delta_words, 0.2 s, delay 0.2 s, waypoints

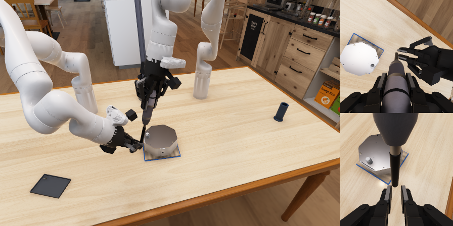R -109 516 492, 48 76 43, 67 -1 -74, 16. L -57 371 540, -21 96 -18, -68 -27 -68, 32. Camera 1438, 1 61 79, 100 -2 0

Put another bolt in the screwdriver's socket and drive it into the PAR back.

R left 5 up 3 near 4 tipaway 0 close 1 L right 1 up 9 away 2 ccw 1 close 10
